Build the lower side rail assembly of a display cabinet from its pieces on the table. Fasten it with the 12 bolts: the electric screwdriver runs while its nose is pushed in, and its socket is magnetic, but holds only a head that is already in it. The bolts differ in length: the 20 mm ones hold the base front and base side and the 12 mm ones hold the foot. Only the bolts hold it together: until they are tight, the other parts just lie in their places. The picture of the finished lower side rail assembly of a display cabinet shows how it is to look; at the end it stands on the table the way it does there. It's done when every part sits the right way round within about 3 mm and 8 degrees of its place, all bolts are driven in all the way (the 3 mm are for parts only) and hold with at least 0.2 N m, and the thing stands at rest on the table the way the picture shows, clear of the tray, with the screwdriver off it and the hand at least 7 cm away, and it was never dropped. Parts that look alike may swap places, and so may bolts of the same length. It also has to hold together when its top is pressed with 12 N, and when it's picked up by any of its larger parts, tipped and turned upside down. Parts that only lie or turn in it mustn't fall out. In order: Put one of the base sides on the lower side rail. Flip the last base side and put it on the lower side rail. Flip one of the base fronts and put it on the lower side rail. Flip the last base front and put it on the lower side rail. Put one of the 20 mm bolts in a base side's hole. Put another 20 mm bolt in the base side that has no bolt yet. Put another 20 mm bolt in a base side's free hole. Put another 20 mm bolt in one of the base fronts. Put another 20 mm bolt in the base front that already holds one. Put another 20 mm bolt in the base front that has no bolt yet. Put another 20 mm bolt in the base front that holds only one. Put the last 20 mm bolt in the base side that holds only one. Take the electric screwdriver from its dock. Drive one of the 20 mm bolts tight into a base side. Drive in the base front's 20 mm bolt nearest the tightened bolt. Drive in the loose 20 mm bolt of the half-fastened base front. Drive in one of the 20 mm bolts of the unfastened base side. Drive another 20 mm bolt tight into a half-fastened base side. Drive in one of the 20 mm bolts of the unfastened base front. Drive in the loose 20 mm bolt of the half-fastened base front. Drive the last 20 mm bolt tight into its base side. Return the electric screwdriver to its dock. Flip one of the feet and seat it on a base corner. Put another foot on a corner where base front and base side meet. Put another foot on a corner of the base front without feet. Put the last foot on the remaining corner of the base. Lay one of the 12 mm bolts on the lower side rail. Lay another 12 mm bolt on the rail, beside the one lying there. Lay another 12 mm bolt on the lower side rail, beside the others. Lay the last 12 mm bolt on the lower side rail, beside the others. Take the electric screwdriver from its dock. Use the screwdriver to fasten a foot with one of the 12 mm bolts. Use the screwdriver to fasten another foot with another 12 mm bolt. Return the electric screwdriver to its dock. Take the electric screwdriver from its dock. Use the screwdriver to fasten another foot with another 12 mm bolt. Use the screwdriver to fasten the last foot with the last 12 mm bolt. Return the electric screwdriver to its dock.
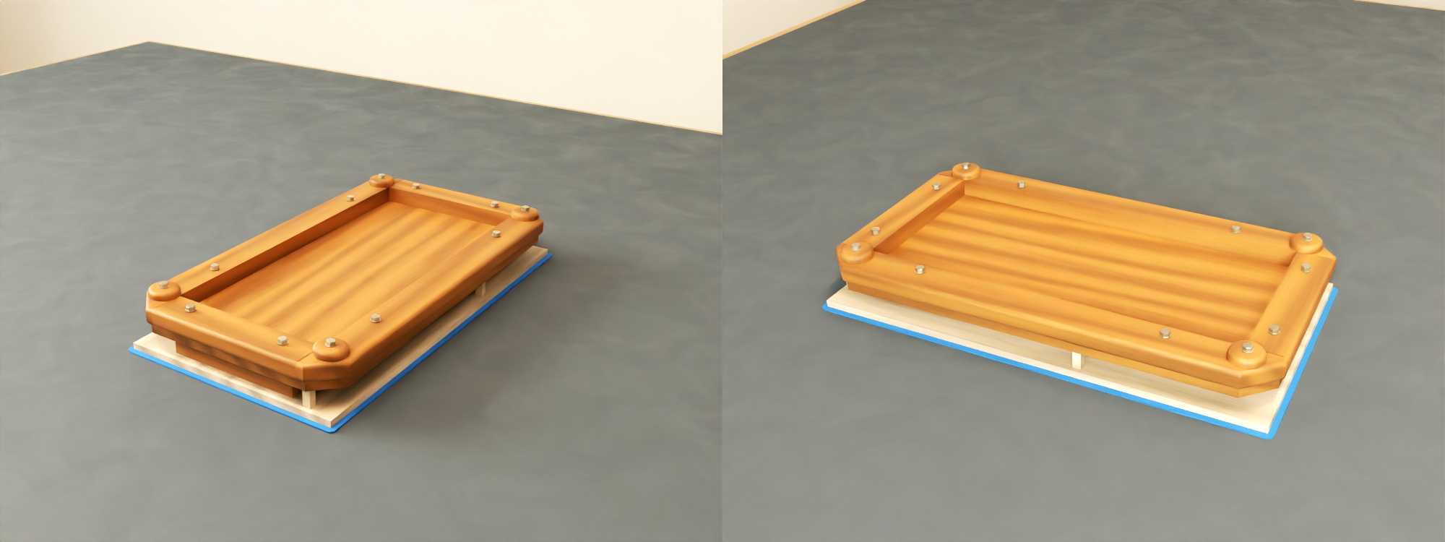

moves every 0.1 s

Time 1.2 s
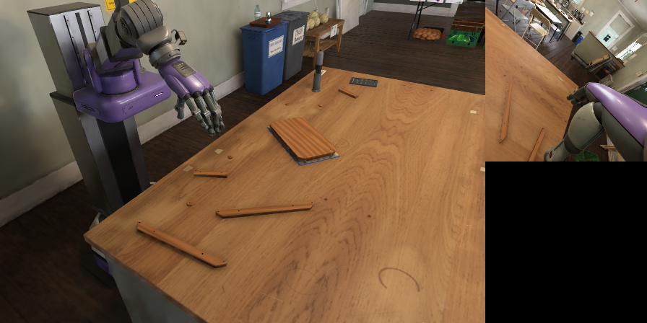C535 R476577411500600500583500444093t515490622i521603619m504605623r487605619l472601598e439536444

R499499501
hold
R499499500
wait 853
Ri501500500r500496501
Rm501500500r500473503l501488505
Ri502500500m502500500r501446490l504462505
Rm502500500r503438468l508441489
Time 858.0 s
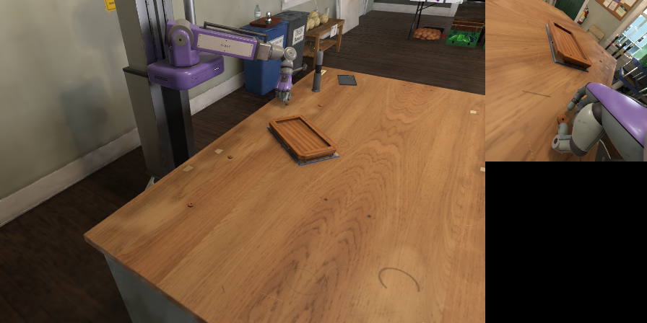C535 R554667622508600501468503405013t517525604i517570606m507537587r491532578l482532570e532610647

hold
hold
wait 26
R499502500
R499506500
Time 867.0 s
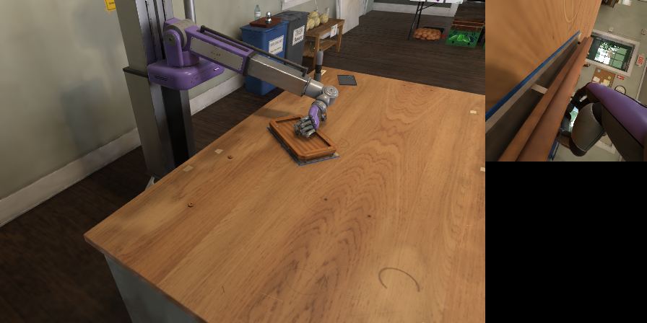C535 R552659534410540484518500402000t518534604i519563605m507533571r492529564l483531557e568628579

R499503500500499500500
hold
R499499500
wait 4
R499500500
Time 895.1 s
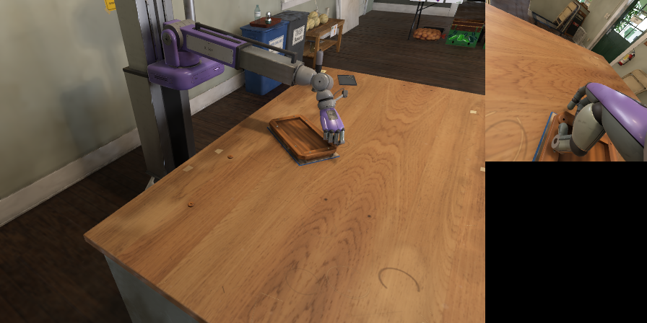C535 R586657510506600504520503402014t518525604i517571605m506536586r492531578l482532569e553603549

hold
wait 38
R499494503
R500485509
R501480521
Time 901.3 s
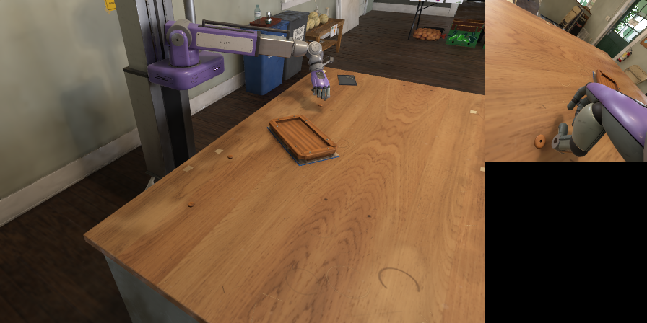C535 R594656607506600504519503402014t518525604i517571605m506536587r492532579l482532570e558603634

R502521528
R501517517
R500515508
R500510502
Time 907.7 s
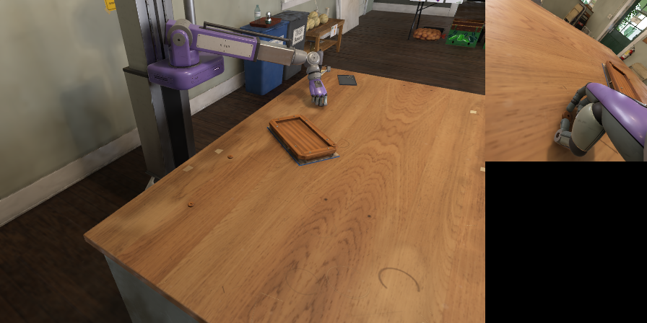C535 R595671618506600505519503402000t518533602i519563603m507533578r492530571l484530562e559614641

Rt500505499i500495500m500499496r500499496l501500497
Rt500503499i500497500m500499496r500499496
Rt500502499i500498500m500499496r500499496l500501499
Rt500504498i500496499m500500497
Rt500507497i501494498r500500497l500501499
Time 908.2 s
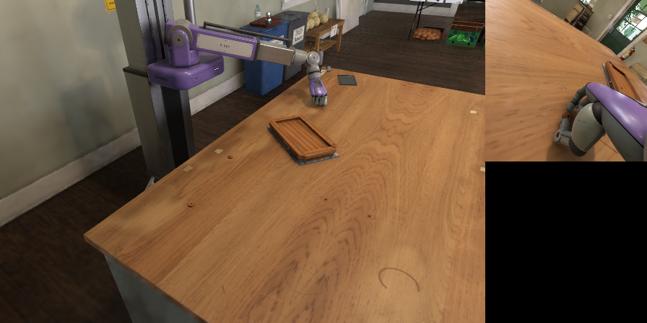C535 R596670618506600504519503402000t518533603i518563603m507532573r492528567l484530559e559614641

Rm500501498r500500497
Rm500501498l500500499
Rr500500497
Rm500500499
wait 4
R499501500
R499499500
R499497499i501493498
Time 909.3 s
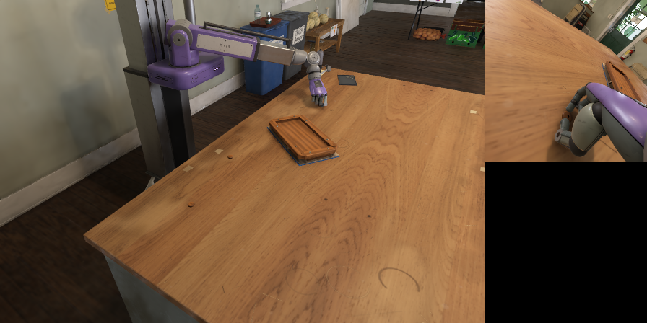C535 R595670618506600505519503402000t518533604i518563603m507533570r492528564l483531557e559614641

R497490497t500508496i501492497
R495481494
R488473485
R481471474t501508496
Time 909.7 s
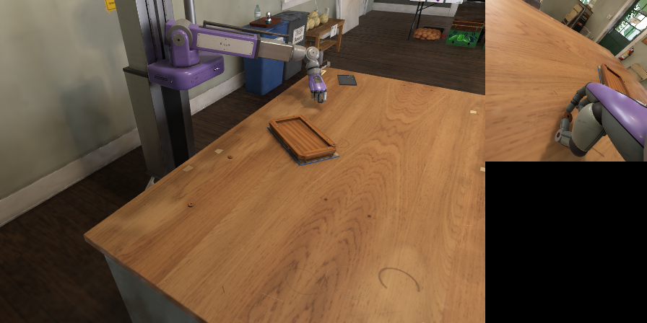C535 R592662614506600505519504402000t517533604i518563604m507533570r492528564l483531557e557609639

R476471467
R475472465
R474475464
R473481462
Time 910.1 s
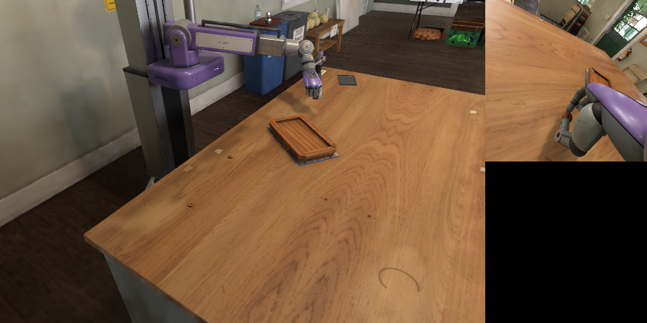C535 R582652599506600505519504402000t518533604i518563604m507533570r492528564l483531557e547599627

R472489460
R472497459
R471505459500500501500
R472510460
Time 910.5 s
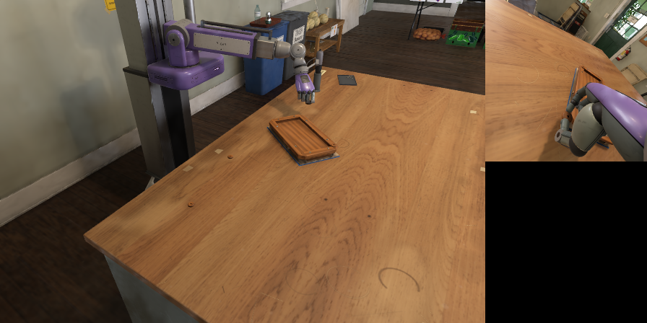C535 R571652583506600506519504402000t518533604i518563604m507533570r492528564l483531557e536597614

R475512466
R479511473
R487511484
R494512493
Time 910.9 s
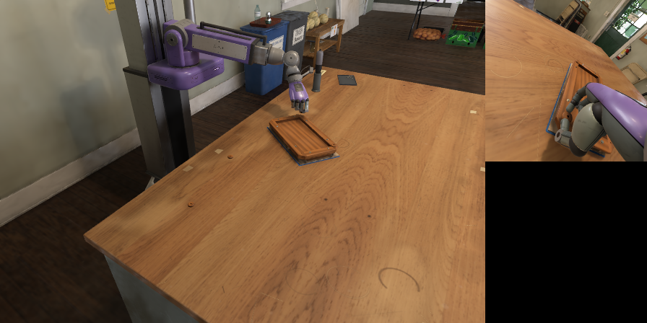C535 R564657573506600505519504402000t518533604i518563604m507533570r492528564l483531557e529601605

R497509497
R499504499
hold
hold
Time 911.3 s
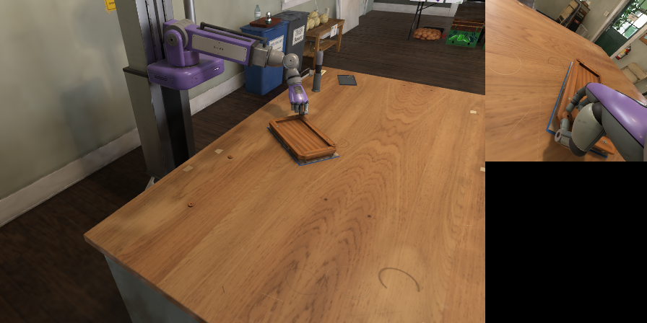C535 R564659573505600505519504402000t518533604i518563604m507533570r492528564l483531557e529603604

R499499500
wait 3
R499501499500500499500
R499503498
R499503498
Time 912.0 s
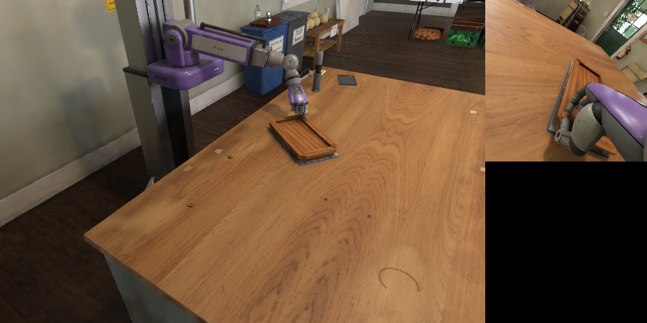C535 R564660572506600505519504402000t518533604i518563604m507533570r492528564l483531557e528604604

R499502499
R499502500
Rt501506498i501495498
Rt500502499i500498499r500500499
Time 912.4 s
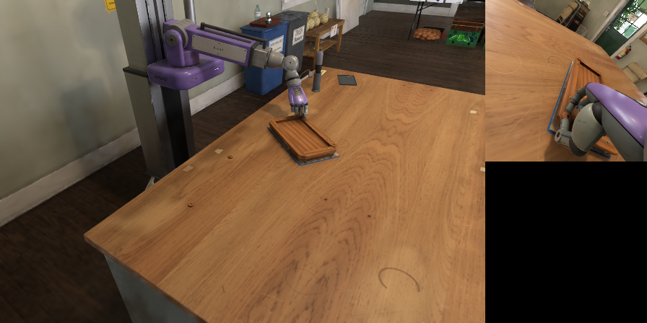C535 R564660572506600505519504402000t518533604i518563604m507533570r492528564l483531557e528605604

Rt500499500i500501500r500501500
Rr499500500
Rt500498500i500502500r500500499
Rr500500499
Rt500497500i499503501
Rt500497500i499502501m500501506r500500503l500500502
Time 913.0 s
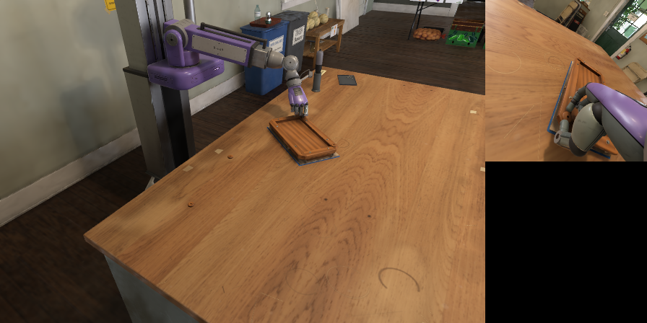C535 R564660572506600505519504402003t518531604i518565604m507533570r492528565l483531557e529605604

Rm500502511l500500508
Rt500497500i500503501m500500508r499501508
Rm500500505
Ri500503501m500501503r499501504l500501504
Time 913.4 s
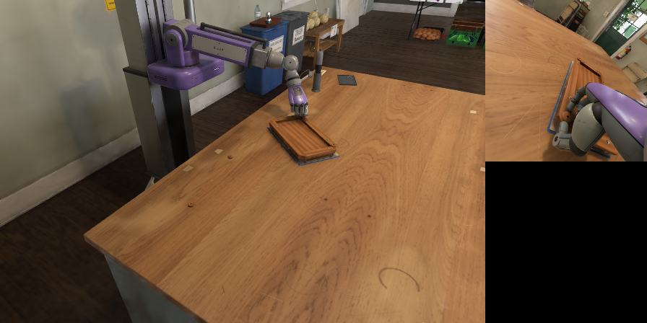C535 R564660572506600505519504402008t518527604i518567605m507533580r492529572l483530564e528605604

Rt500498500i499504501r500501502
R499498500i499505501m500502504r500501503l500501504
R499497500m499502504l500501502
R499495499r500501503l500501502
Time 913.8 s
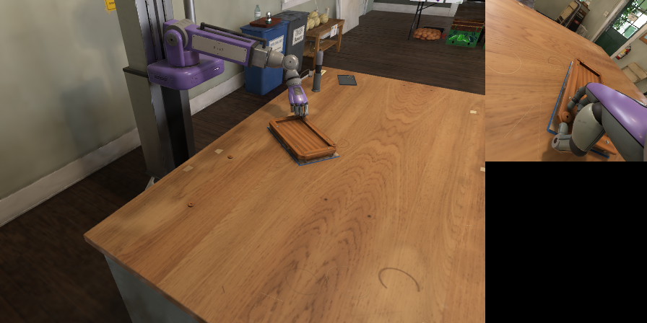C535 R564660573506600505519504402014t518525604i517572606m506536585r492530576l482532568e528604604

R499493499i500499500m500501503l500501502
R499491499l500501503
R499491500
hold
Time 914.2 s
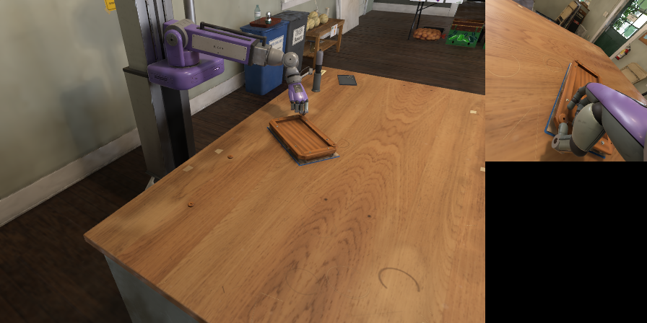C535 R564657572506600505519504402014t518525604i517571606m507536587r492531578l482532570e528602604

R500498500
hold
Ri500499500
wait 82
R499498499
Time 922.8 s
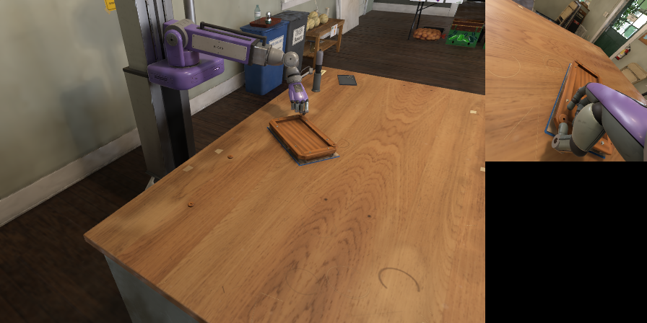C535 R564657572506600505519504402013t518525604i517570606m507536587r492531578l482532570e528602604

R496491495500501500500
R492482488500504500500
R485479476499508500500
R479482464499512500500
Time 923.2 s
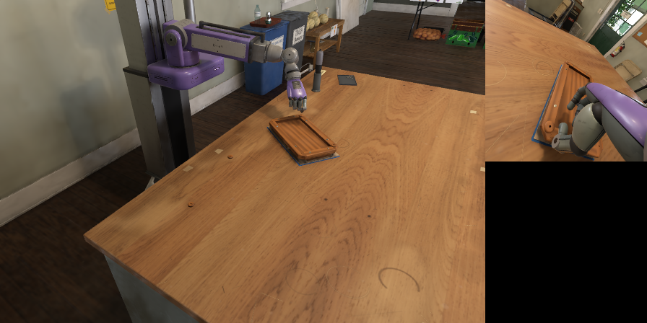C535 R561651568506600504514503401013t518525604i517570606m507536587r492531578l482532570e527597601

R474485456500515500500
R472486455500517500500
R469489456500517500500
R467492457499516500500
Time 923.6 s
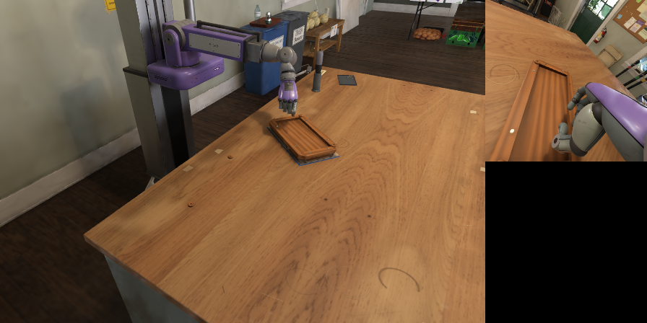C535 R549645547508600503489504401013t518525604i517570606m507536587r492531578l482532570e523593588

R465495459499515500500
R462497461499516501500
R460499463499516501500
R457499464499516500500
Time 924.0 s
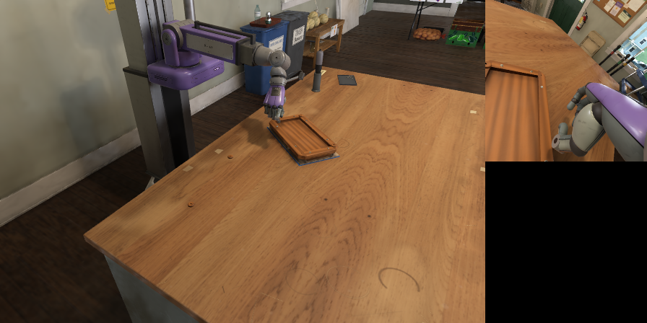C535 R533644531508600501467503406013t518525604i517570606m507536587r492531578l482532570e516592575

R456500467500515500500
R455501470500515501500
R455506472499515501500
R453511474499515501500
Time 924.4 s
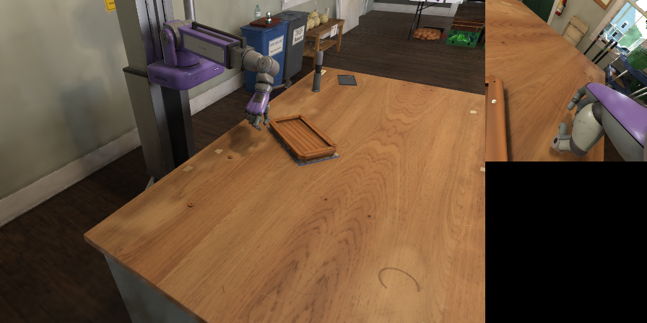C535 R515646519508600499448504415013t518525604i517570606m507536587r492531578l482532570e506593564

R453517477500515501500
R455522480500514501500
R456527482499514500500
R458528484499513500500
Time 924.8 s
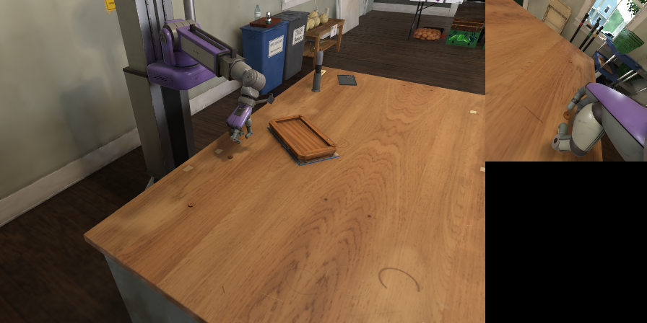C535 R499654511508600498434504425013t518525604i517570606m507536587r492531578l482532570e495600555

R465526488500511501500
R473523491500508501500
R484519495499505501500
R493516498
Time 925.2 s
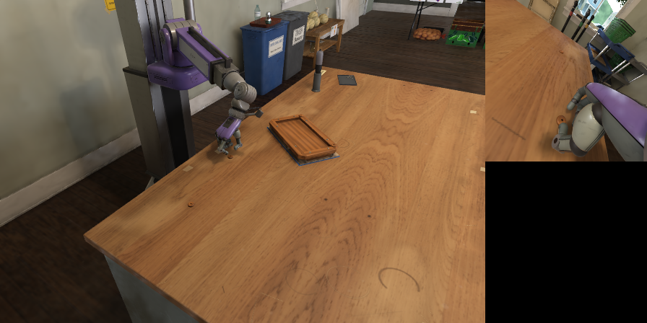C535 R487665507507600497425503434013t518525604i517570606m507536587r492531578l482532570e488608551

R498510500
R500504500
R500500500
hold
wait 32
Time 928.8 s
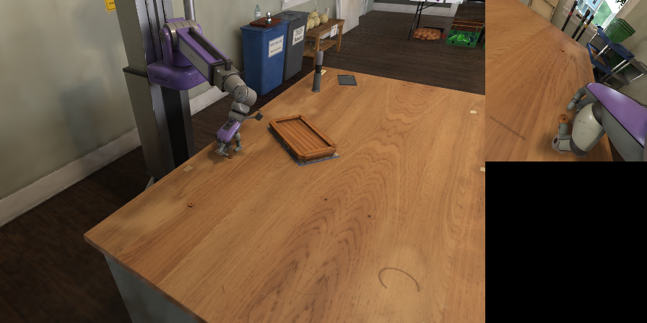C535 R487667507507600496425503434013t518525604i517570606m507536587r492531578l482532570e488610551

R500502500501501500500
R500505500
R500507500
R499506501
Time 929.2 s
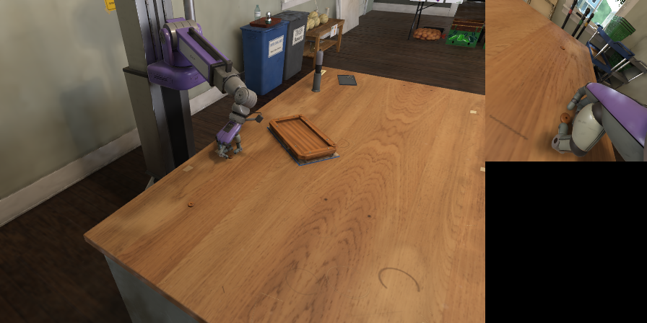C535 R487669507507600497424503435013t518525604i517570606m507536587r492531578l482532570e489612550

R499506501
R500505500
R500505500
hold
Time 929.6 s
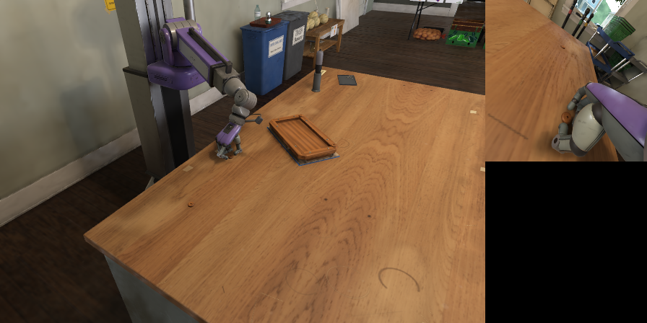C535 R487670507507600497424503435013t518525604i517569604m507536587r492531578l482532570e489613550

R500503500
R501502500
R501502500501500499500i499501502
Ri499502502
Rt500502500i500498501
Ri500498500m500500499r500500499
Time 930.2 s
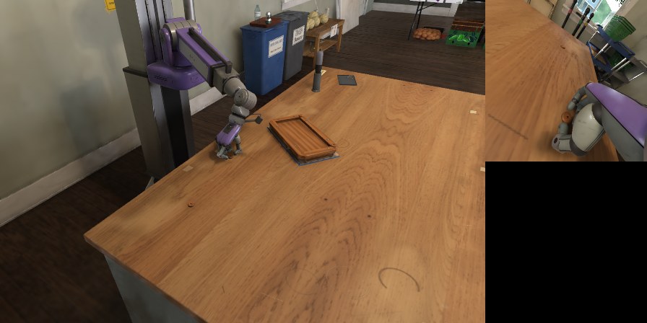C535 R487670507507600497424503435012t518526604i517570604m507536587r492531578l482532570e489613550

Rt500505499i501495499m500499496r500499496l501499497
Rt500508497i501492497m500498496l501499496
Ri501493498m500498496r500499496l502499496
R500502501t500497501i499503502m500501503r499501502l500501502
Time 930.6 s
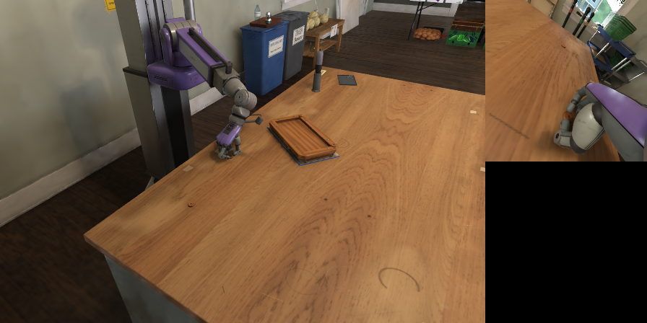C535 R487671507507600497424504435002t518532602i518563602m507534582r492530575l483531566e489613550

Rt500497501i500501502l499501504
Rt500500501i500498501m500501501r499500500l500500502
R499502500t500502500i500498501m500499497r500499496l501500498
Rt500503499i500497500m500498496l501499497
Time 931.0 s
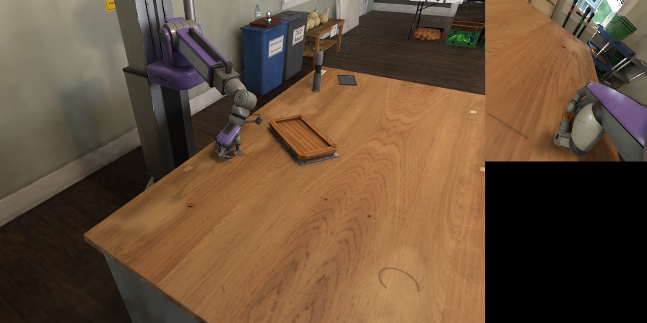C535 R487671507507600497424504435003t518531603i519562602m507535583r491531576l482532567e489613550

Rt500503499i500497500m500498496r501499496l501500497
Rt500499501i500501502m500499496r500499496l501500498
R500503500t500501500i500499501m500500499r500500498l501500500
Rt500504499i500496500m500500499r500500498
R500502501t500505498i500495499m500500497r500499496l501500498
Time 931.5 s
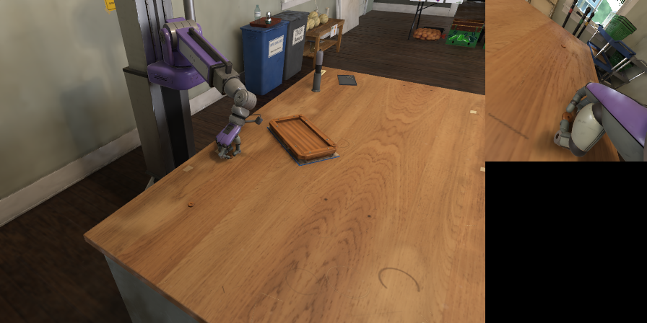C535 R487670507507600497424504435002t518531604i519562603m507534580r492530573l483531565e489613550

Rt500506497i501494498m500499496l501500497
R500503500t500507497i501493498m500499496r500499496l501500496
Ri501492497m500499496r500499496l501500497
Rm500499496r500499496l501500497
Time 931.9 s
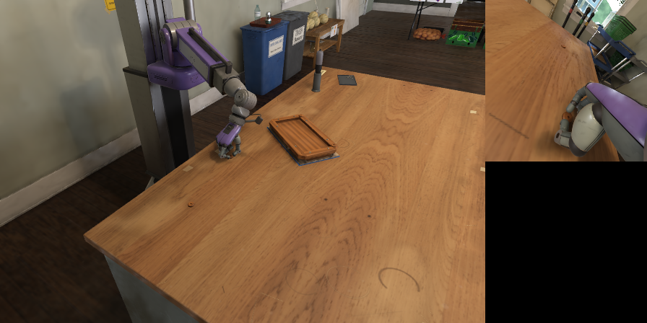C535 R487670507507600497424504435000t518532604i518562603m507533575r492529569l483531560e489613550

Rm500499496r500500496l500500497
Rm500500497
Rm500500497r500500497
Rr500500497
R500502500t500507496l501500500
R500501500
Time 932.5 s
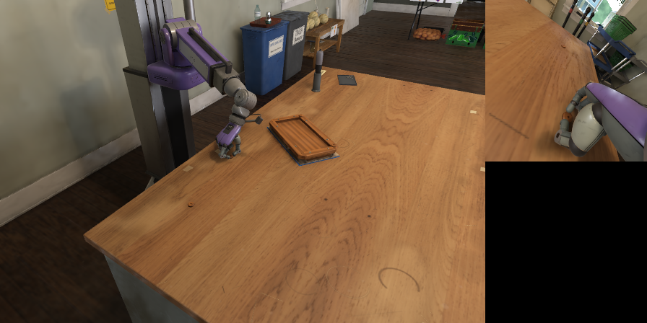C535 R487670507507600497424504435000t518532604i518562603m507532570r492528564l483531557e489613550

R500499500
R500497500
R502488503
R505478508
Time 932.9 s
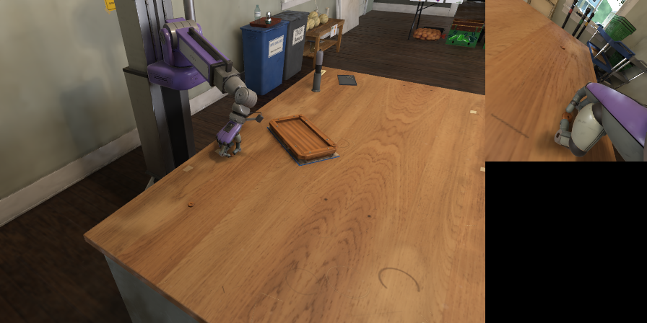C535 R488667508507600497424504435000t518532604i518562604m507532570r492528564l483531557e489612550

R513469517
R521466525i502491496
R526465530
R527467533
